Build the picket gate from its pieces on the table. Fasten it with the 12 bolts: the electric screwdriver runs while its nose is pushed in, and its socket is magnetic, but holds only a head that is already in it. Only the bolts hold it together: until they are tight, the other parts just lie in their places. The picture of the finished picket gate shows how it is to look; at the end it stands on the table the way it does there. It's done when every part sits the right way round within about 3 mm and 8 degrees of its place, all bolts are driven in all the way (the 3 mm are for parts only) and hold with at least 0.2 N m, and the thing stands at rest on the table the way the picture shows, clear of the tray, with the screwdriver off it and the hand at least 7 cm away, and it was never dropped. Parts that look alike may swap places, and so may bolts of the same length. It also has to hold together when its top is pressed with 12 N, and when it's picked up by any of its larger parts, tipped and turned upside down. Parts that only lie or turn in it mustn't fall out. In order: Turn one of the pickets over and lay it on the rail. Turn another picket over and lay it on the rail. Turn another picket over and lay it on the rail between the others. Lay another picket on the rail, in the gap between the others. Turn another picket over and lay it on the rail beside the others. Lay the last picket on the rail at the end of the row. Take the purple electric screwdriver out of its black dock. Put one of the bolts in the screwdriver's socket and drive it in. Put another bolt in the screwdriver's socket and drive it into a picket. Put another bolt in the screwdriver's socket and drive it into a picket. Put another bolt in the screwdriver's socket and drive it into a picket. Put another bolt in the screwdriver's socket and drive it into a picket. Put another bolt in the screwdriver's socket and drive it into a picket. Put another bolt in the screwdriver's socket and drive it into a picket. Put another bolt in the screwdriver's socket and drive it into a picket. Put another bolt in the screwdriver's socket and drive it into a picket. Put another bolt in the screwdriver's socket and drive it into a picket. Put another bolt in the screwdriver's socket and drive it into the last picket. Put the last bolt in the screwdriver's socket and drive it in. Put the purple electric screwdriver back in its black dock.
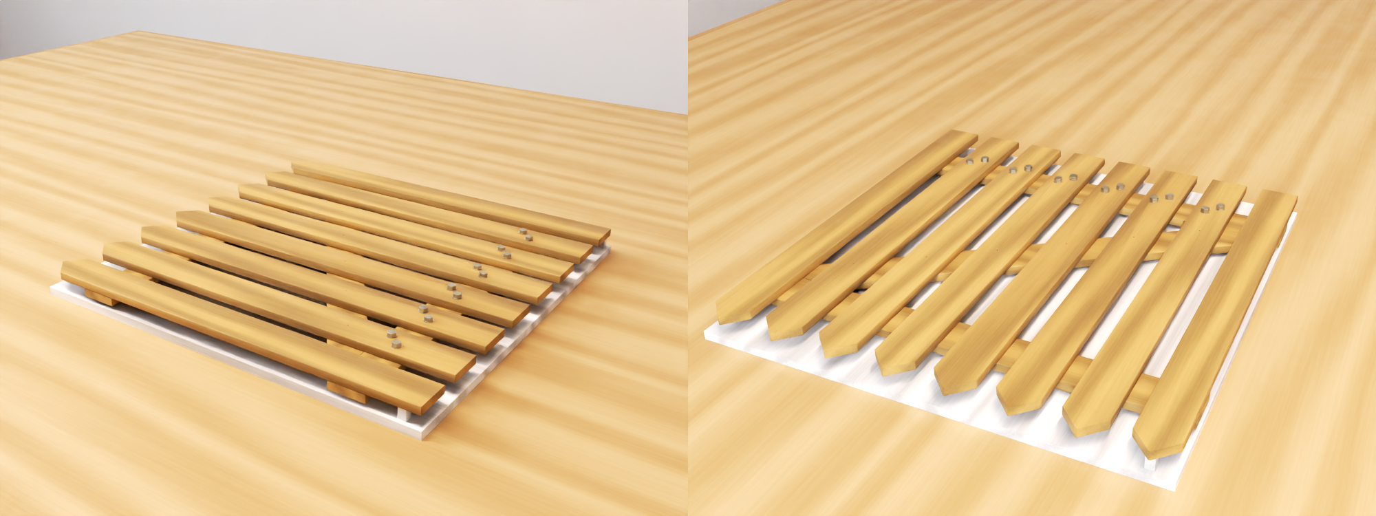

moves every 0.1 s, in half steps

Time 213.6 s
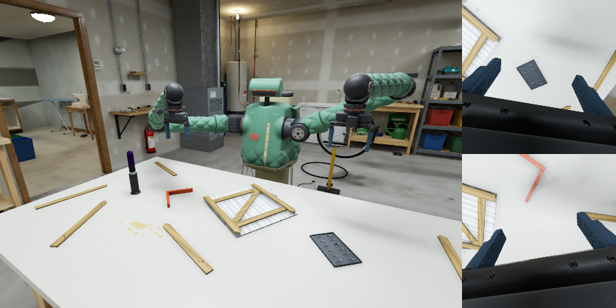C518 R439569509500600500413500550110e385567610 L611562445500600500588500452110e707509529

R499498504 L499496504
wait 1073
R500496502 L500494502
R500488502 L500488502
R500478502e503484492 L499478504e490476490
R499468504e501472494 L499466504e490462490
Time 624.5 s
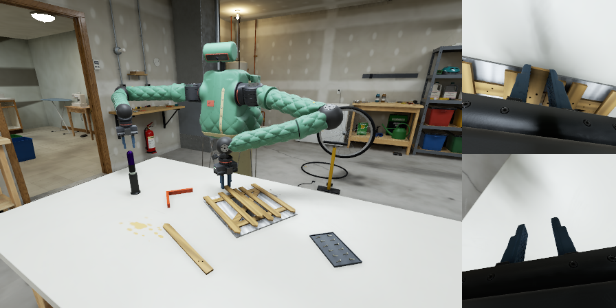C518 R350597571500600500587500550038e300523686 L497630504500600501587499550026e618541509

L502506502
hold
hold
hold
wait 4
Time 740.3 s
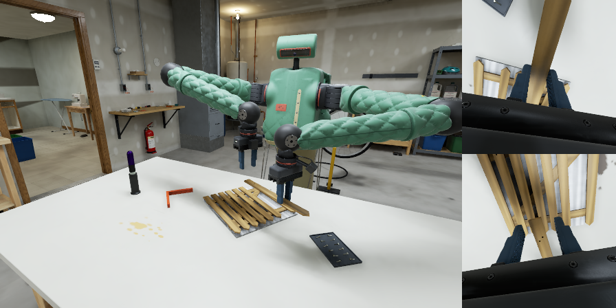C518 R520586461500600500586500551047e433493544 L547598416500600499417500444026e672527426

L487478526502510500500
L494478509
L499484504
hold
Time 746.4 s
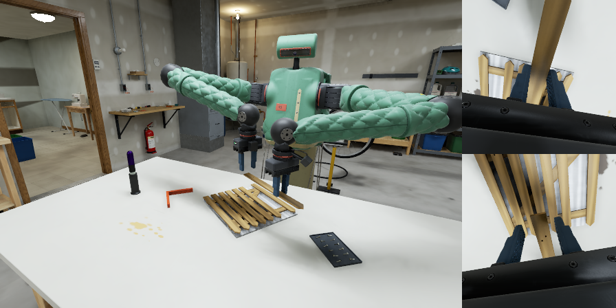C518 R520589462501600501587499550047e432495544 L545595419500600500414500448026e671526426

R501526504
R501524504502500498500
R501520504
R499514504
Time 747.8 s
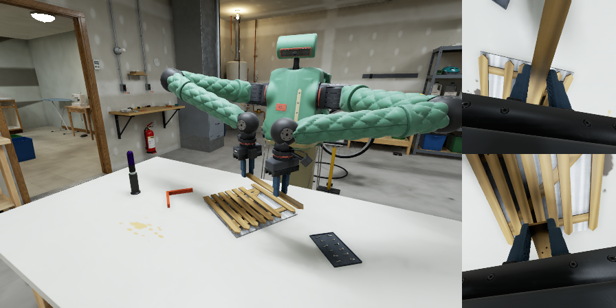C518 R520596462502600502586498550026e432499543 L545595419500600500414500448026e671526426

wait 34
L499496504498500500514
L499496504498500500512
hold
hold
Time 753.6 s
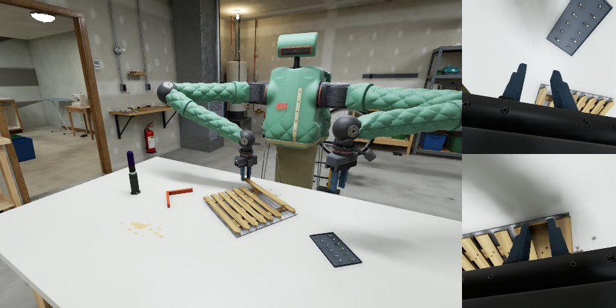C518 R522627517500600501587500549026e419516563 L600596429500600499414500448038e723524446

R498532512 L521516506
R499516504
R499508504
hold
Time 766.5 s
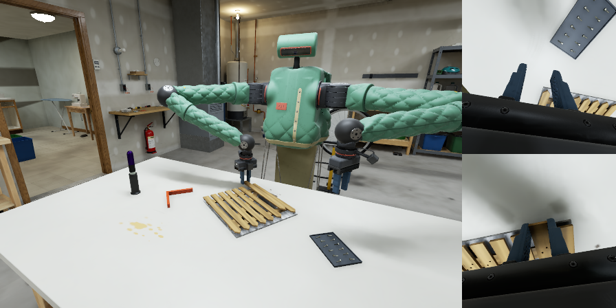C518 R522630518500600501587500549026e419520563 L602597429500600499414500448038e725525448

R500506502
R500508502
R498508502
R497508504
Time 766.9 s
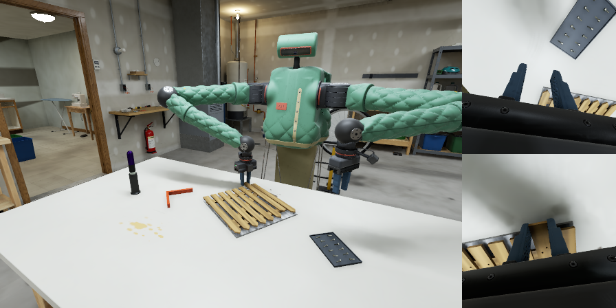C518 R521632517500600501587500549026e419522563 L602597429500600499414500448038e725525448

R499506504
R502506502
R500504502
R499504504
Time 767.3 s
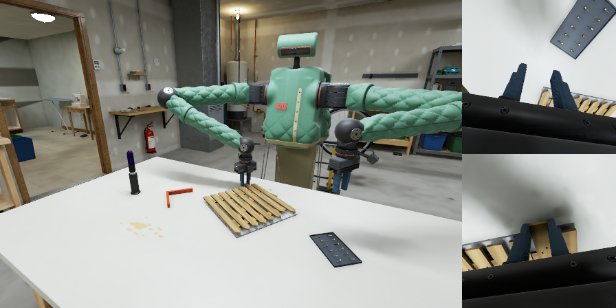C518 R521634517500600500587500549026e419523563 L602597429500600499414500448038e725525448

R499504504
hold
R500498502500500500500
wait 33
R499498504500500500515
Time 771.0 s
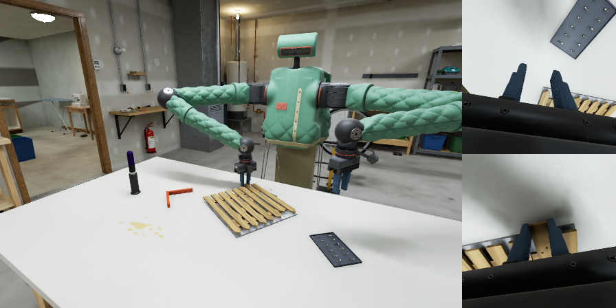C518 R521634518500600500587500549026e419523563 L602597429500600499414500448038e725525448

R499498504500500500512
R500498502
hold
R499498504
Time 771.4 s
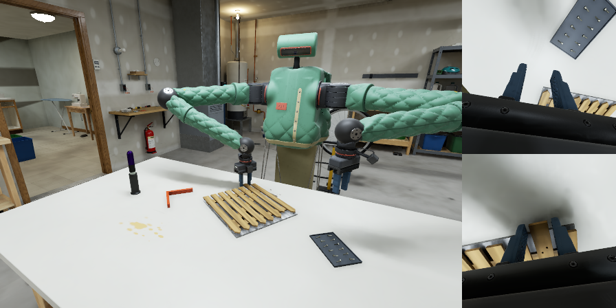C518 R521634518500600500587500549038e419523563 L602597429500600499414500448038e725525448

R497498508
R494498511
R491496519
R488496522
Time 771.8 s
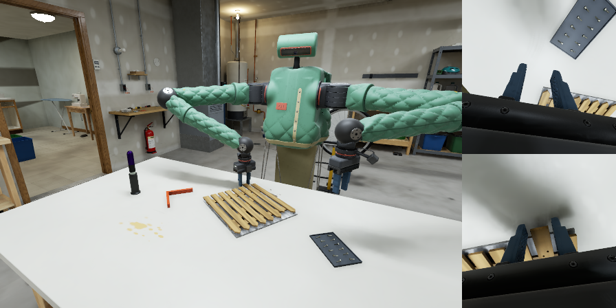C518 R520634520500600500587500549038e418524566 L602597429500600499414500448038e725525448

R488498520
R493498515
R496498510
hold
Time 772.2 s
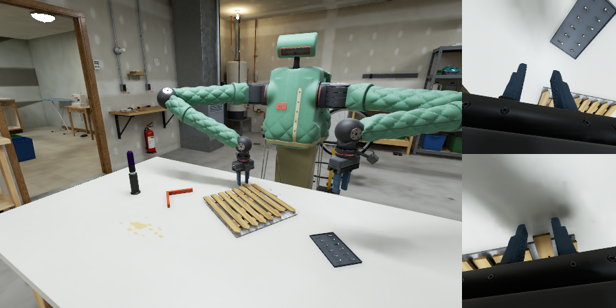C518 R519634522500600500587500549038e416524569 L602597429500600499414500448038e725525448

hold
R500498502500500500472
hold
hold
hold
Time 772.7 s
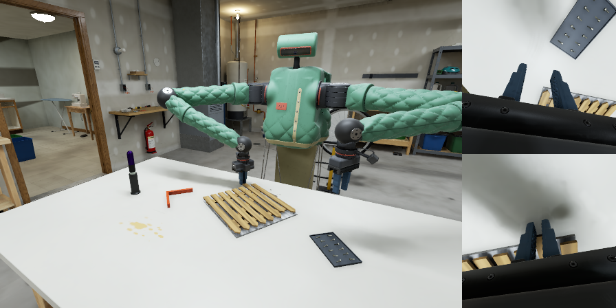C518 R518634522500600500587500549010e416523569 L602597429500600499414500448038e725525448

hold
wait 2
R502498498
R505498495
R508498491
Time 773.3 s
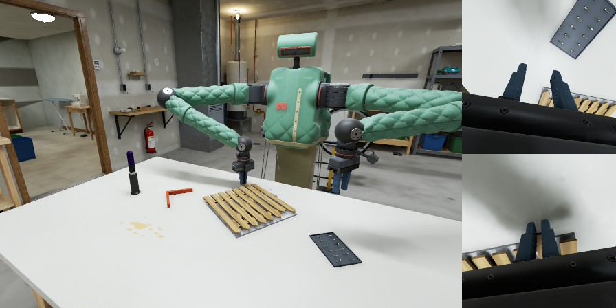C518 R519634522500600500587500549010e417524568 L602597429500600499414500448038e725525448

R508498487
R509498485
R509498485
R508498489e510496477
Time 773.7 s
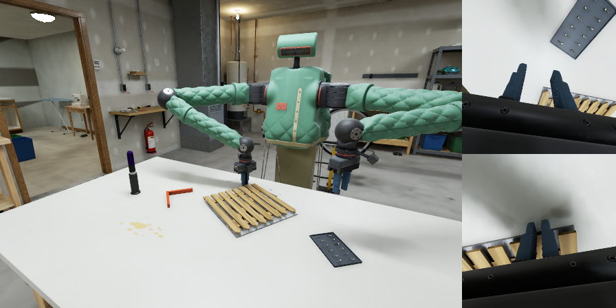C518 R521634518500600500587500549010e418524565 L602597429500600499414500448038e725525448

R505498493
R503498496
R502498498
hold
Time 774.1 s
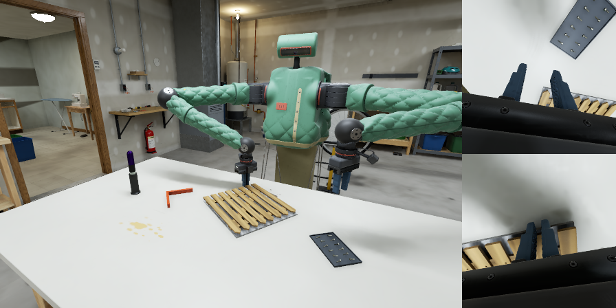C518 R522634517500600500587500549010e419523562 L602597429500600499414500448038e725525448

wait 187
R497496504
R497494506
R497486508
R496474510
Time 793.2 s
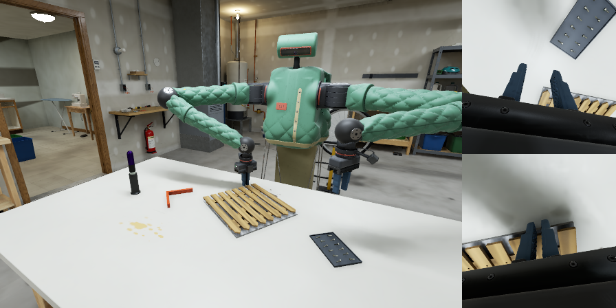C518 R522633517500600500587500549010e419523563 L602597429500600499414500448038e725525448

R497458508
R497446504
R502440500e499460504
R504440499
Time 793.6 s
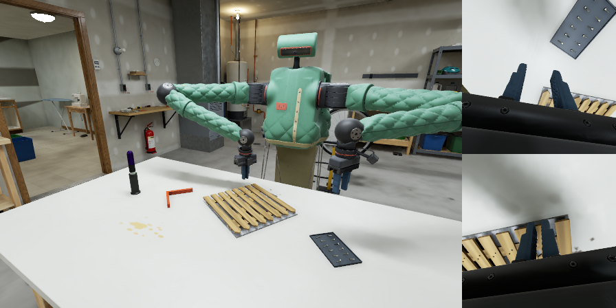C518 R521624518500600500587500549010e418516566 L602597429500600499414500448038e726525448

R503454496
R502468498
R500484500
hold
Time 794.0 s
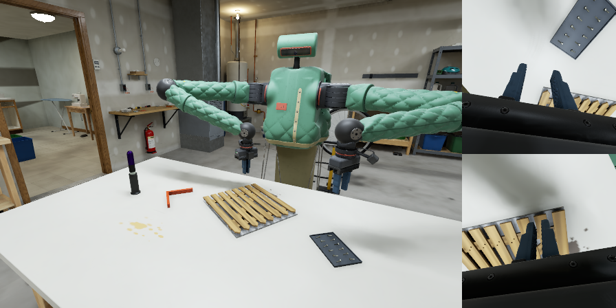C518 R522616517500600500587500549010e418512567 L602597429500600499414500448038e725525448

R500498502
hold
hold
R500498502
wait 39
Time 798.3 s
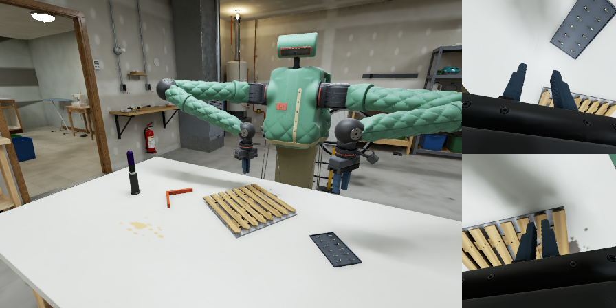C518 R522615517500600500587500549010e418512567 L602597429500600499414500448038e725525448

B499497500
B495488500
B489476500
B484465500
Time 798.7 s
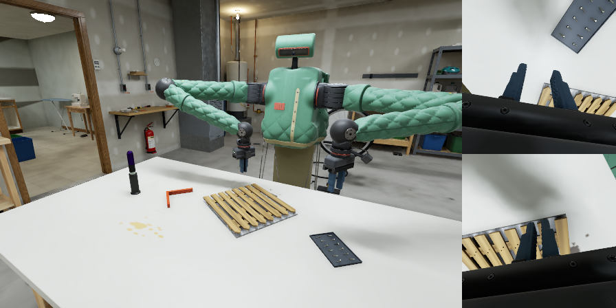C518 R519616520500600501587500549010e414512572 L599598433500600500414500448038e722525452

B479454500
B476446501
B475443501
B474443500
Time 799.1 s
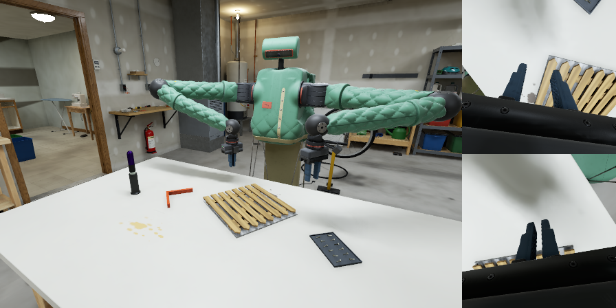C518 R502615543500600500587500549010e400512590 L582596456500600499415500448038e708525471

B475446500
B478451500
B482460500
B488473499
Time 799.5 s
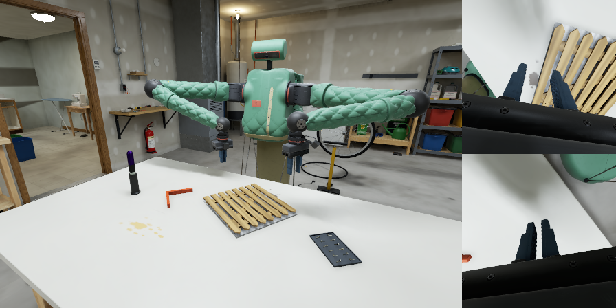C518 R490615559500600500587500549010e387512607 L570596472501600499415500448038e695525489

B494485499
hold
hold
hold
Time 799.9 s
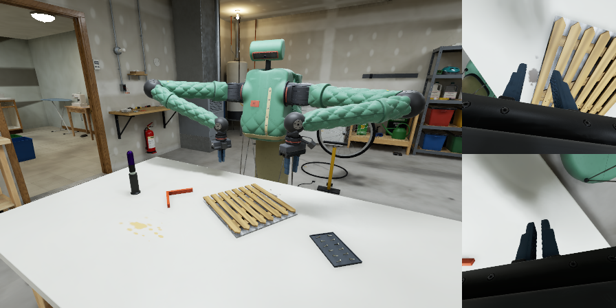C518 R489616560500600501587500549010e385512610 L569598473500600499415500448038e692525492

hold
hold
hold
hold
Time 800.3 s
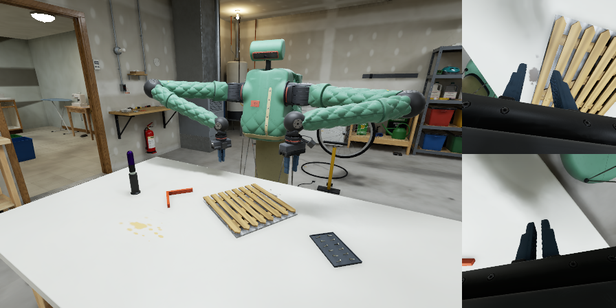C518 R488615561500600500587500549010e384512611 L568597474500600499414500448038e692525492

hold
hold
hold
hold
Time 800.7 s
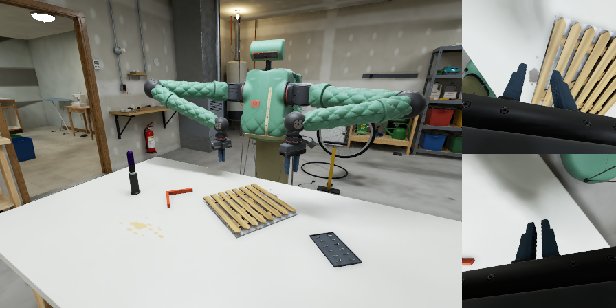C518 R489615561500600500587500549010e384512611 L569597473500600499415500448038e692525492

hold
hold
hold
hold
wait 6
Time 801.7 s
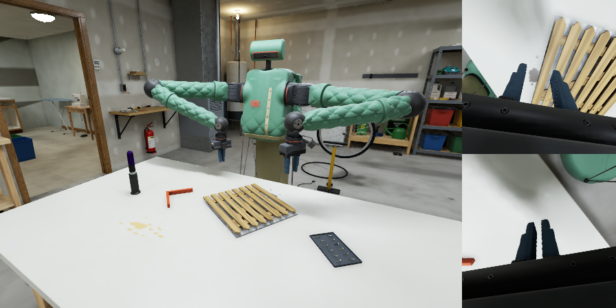C518 R489615561500600500587500549010e384512611 L569597473500600499415500448038e692525492

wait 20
R492492499500496500500 L503498492500496500500
R481484493500492500500 L507500481500490500500
R464472486500486500500 L513502462500480500500
R449460477500478500506 L520506443500470500493
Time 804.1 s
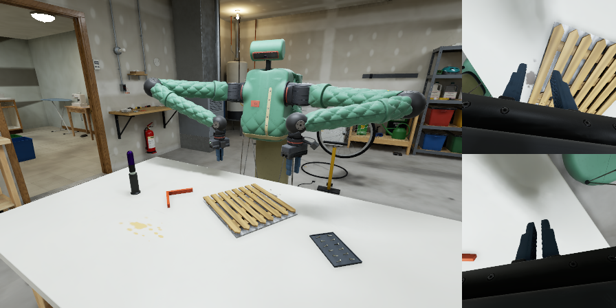C518 R485613559500600501584500554010e383509614 L570598469500600500419500442038e693525493

R434448468500470500500e487458551 L528514424500460500500
R423440462500466500524 L532520412498454500473
R419440462500464500500 L532526408498452500500e489506494
R414440459500464500519 L533530406498450500500
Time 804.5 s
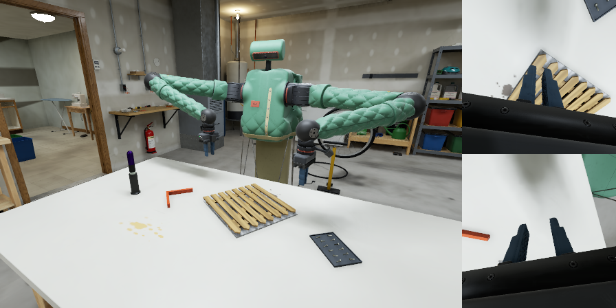C518 R470601551500600501569500572034e380500627 L577602451501600500441500419011e694527493

R414444459498464500500 L532538410498450500500
R416450459500464500503 L533546414500450500500
R414448459500464500500 L531546414498450500500
R414452459500464500500 L530548420498452500500
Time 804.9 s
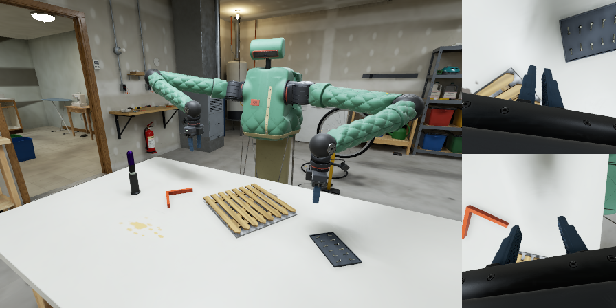C518 R452590541500600500548500588056e378495637 L584612432501600500474500403011e692529492

R412456460500464502500 L530554424498454500500e467518478
R412460458498466502500e503492509 L527554428498456500500
R410462458500466500500 L523552437498462500500
R408460456500464500500 L516548454498470500500
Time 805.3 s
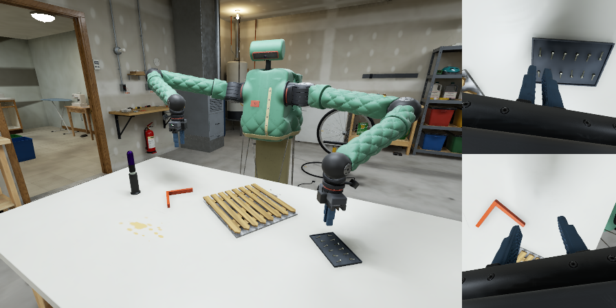C518 R432581531500600500523500597056e378494642 L590624416501600500507500400011e687532489

R410470458500464500500 L510542475498480500500
R406468455498464502500e503500482 L504528487
R406470455498464502500 L501514496500496500500
R406474455500464502500
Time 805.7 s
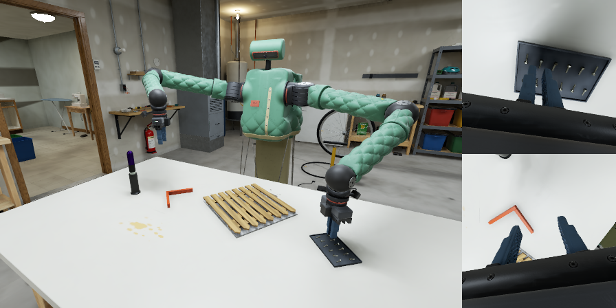C518 R413575521500600500497500600056e378494642 L592631412501600500516500401011e685535488

R404480455500464500500e507504463 L500496502
R405484453500464500500
R406488455500466502500
R412494458498468502500
